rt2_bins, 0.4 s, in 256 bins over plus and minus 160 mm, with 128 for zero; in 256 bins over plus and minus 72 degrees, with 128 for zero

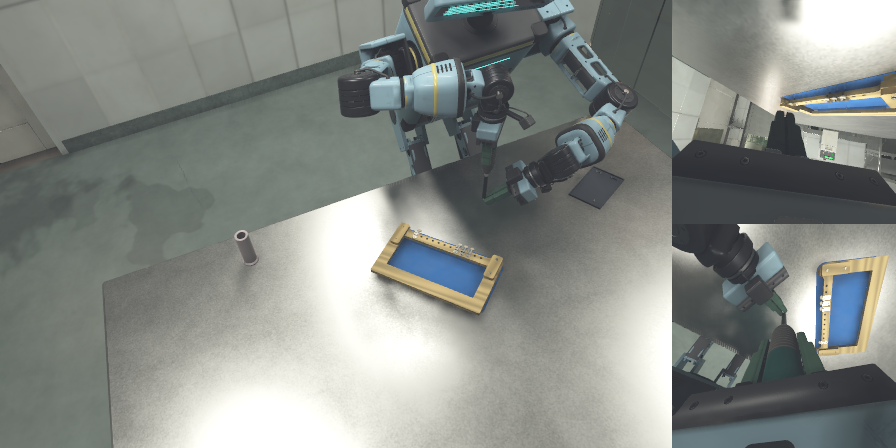R 462 -147 263, 2 1 -100, 73 -69 1, 36. L 470 -134 101, -29 -76 -58, 93 -36 0, 2. Base. Camera 1320 -745 1197, -65 14 -75, 33 93 -12

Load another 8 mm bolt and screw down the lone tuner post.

0 128 128 128 128 128 128 255 128 127 127 128 128 128 216 128 128 128
